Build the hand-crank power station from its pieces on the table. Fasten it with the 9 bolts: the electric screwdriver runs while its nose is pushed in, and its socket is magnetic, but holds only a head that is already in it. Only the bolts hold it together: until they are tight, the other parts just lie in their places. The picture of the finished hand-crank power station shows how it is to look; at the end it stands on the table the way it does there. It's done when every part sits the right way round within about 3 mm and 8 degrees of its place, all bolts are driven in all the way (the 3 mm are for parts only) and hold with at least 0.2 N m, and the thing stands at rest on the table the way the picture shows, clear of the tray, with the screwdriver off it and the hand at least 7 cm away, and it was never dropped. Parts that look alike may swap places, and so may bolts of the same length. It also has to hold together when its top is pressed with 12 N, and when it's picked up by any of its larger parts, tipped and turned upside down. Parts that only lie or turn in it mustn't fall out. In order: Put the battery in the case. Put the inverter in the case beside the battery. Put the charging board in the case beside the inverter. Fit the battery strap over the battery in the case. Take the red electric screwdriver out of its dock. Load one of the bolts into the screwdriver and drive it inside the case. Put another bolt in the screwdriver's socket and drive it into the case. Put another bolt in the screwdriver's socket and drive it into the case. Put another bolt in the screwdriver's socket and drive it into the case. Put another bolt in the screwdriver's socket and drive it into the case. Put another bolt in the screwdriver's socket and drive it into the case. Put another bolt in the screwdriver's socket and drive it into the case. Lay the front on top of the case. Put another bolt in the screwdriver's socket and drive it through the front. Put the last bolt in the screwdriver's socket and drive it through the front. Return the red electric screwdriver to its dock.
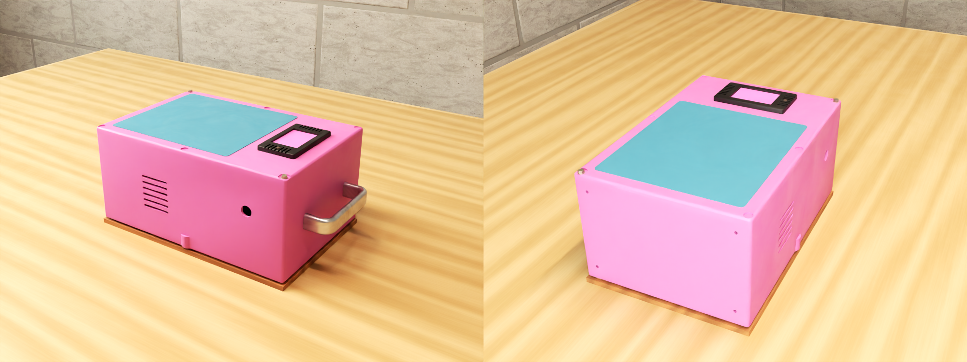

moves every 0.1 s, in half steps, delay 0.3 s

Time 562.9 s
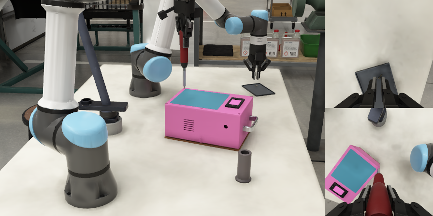C522 R517593641500600500471500596037 L606657737500600500600500493009

L504496501500536500500
L504498501501536498500
L504500500501536498500
L503502499502536501500
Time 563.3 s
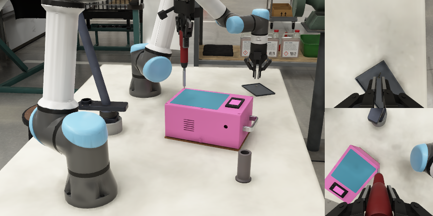C522 R517593641500600500471500596037 L607656737501600500594500465009

L503508499502530501500
L503514499500520500500
L503512499500512500500
hold
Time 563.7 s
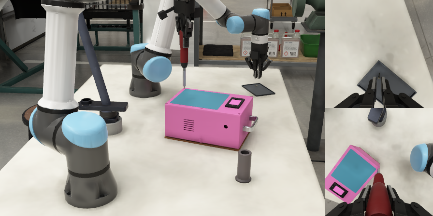C522 R517593641500600500471500596037 L608656737501600501581500441009

L500500500
hold
hold
hold
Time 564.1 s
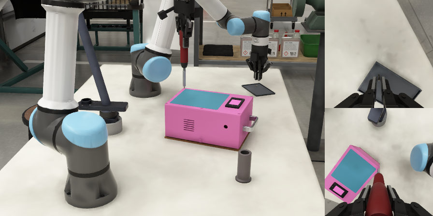C522 R517593641500600500471500596037 L608658737501600501576500436009

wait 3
L500508500500498500500
L500518500500494500500
L500524500500494500500
L500524500500496500500
L500520500
L500514500
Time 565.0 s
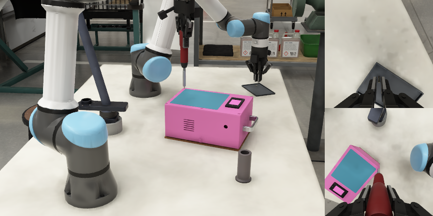C522 R517593641500600500471500596037 L608662737501600501578500438009

L500510500
L500506500
L500504500
hold
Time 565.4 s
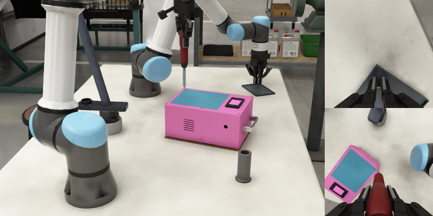C522 R517593641500600500471500596037 L608665737501600501579500439009

hold
L500500500500498500495
L500500500500498500495
hold
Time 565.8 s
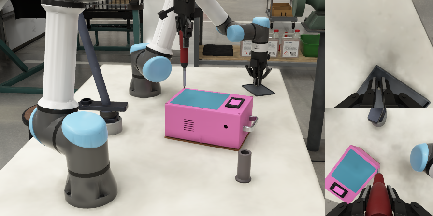C522 R517593641500600500471500596037 L608666737501600501579500438009

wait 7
R500500500
R500504500
R500508500
R500510500
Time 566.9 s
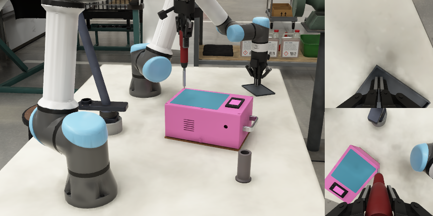C522 R517593641500600500471500596037 L608666737501600501579500439002

R500510500
R500510500
R500508500
hold
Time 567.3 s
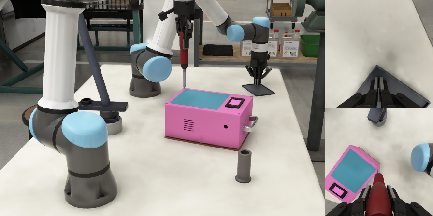C522 R517594641500600500471500596037 L608666737501600501579500439002

hold
hold
R500508500
hold
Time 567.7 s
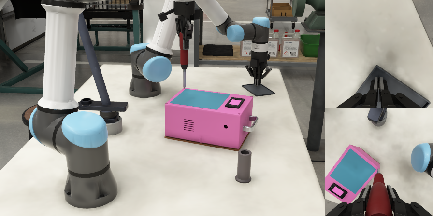C522 R517594641500600500471500596037 L608666737501600501579500439002

hold
R500508500
hold
hold
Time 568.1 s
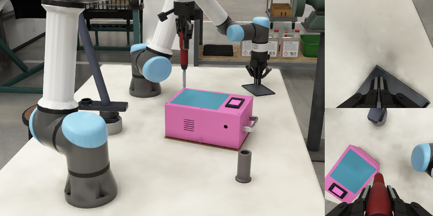C522 R517594641500600500471500596037 L608666737501600501579500439002

hold
R500508500
hold
hold
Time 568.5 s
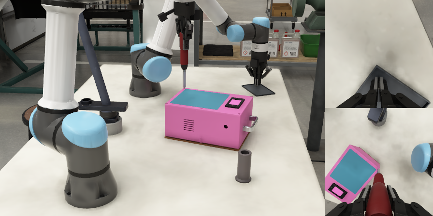C522 R517595641500600500471500596037 L608666737501600501579500439002

R500508500
hold
hold
R500508500
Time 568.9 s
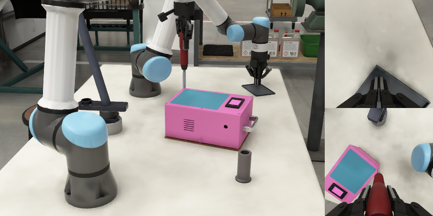C522 R517595641500600500471500596037 L608666737501600501579500439002

hold
hold
hold
R500508500
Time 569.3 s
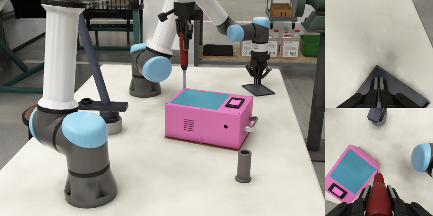C522 R517595641500600500471500596037 L608666737501600501579500439002

hold
hold
R500508500
hold
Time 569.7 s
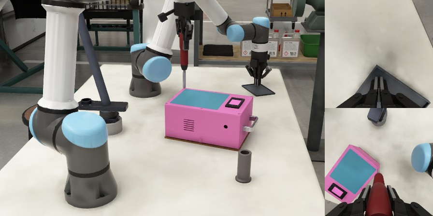C522 R517595641500600500471500596037 L608666737501600501579500439002

hold
R500508500
hold
hold
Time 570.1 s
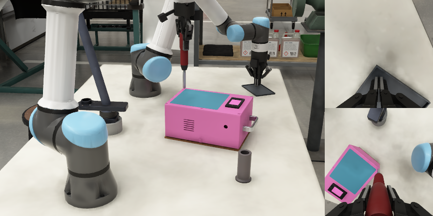C522 R517595641500600500471500596037 L608666737501600501579500439002

R500508500
hold
hold
R500508500
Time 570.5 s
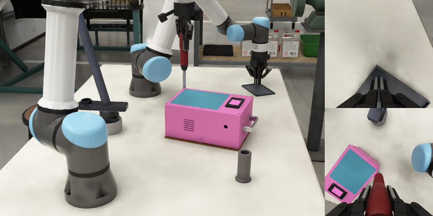C522 R517595641500600500471500596037 L608666737501600501579500439002

hold
hold
R500508500
hold
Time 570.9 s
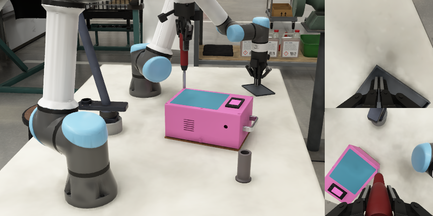C522 R517595641500600500471500596037 L608666737501600501579500439002

hold
R500508500
hold
hold
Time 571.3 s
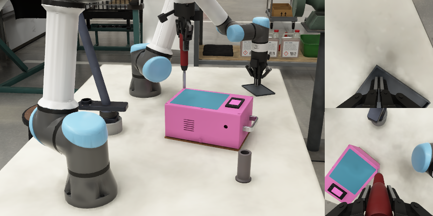C522 R517595641500600500471500596037 L608666737501600501579500439002

hold
hold
hold
hold
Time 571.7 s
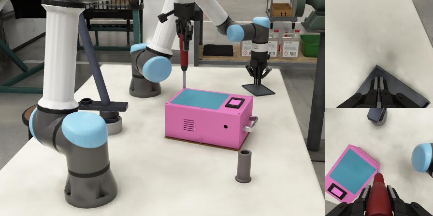C522 R517596641500600500471500596037 L608666737501600501579500439002

hold
hold
hold
hold
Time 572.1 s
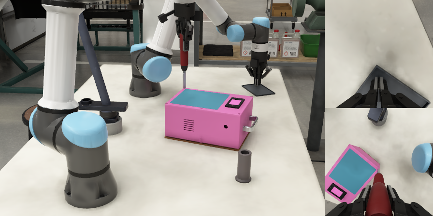C522 R517596641500600500471500596037 L608666737501600501579500439002

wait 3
R499500502 L500492500
R497482501 L498472495497500501500
R502466501502504501500 L489458479492500504500
R511458500502514501500 L475458452481498510500
R520466499500526500500 L462466430473496516500
R523482500500532500500 L455476421470494519500
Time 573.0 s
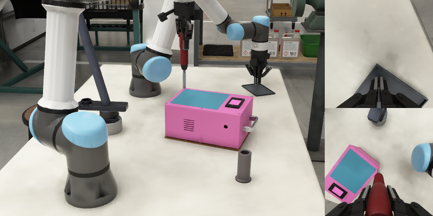C522 R517593641500600500472500596037 L608662736500600500579499439002

R525492503500536500500 L452482418469494520500
R526498503500538500500 L451484420467494520500
R525498501500536500500 L453482421467494520500
R525496501500536500500 L453482421467494520500
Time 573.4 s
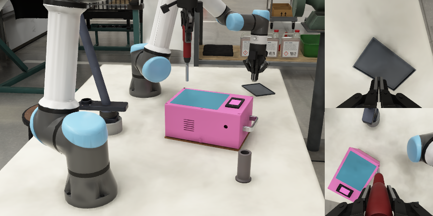C522 R521587641500600501492499600037 L599655720490598481582497442002

R525496501500536500500 L452482418467496520500
R525498501500536500500 L450482417464496521500
R525496501500536500500 L453482421467494520500
R525496501501536498500 L453482421467494520500
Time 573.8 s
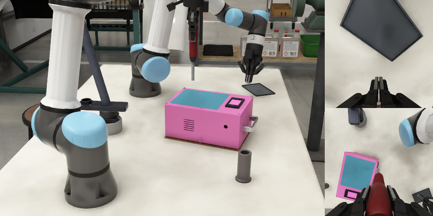C522 R527587642500600501520500598037 L589651703479588458584495447002

R525498503501536498500 L451482420465494519500
R525496503500536500500 L451482420464494521500
R525496501500536500500 L453482421467494520500
R525496501500536500500 L452482422467494520500
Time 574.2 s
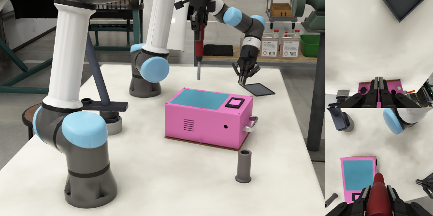C522 R533587642500600501547499589037 L578647685469572438587495451002

R527496502500536500500 L450482422467496520500
R527496502500536500500 L450482422467496520500
R525496501500536500500 L452482422468494518500
R525496501500538500500 L456482428470494519500
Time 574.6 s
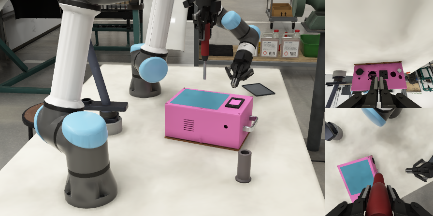C522 R538586642500600501569499572037 L568643668463550422590496456002

R525498501500538500500 L463484439473494516500
R525496501500536500500 L472488455479496511500
R525496501501536498500 L483494472486498508500
R525496501501538498500 L492498486
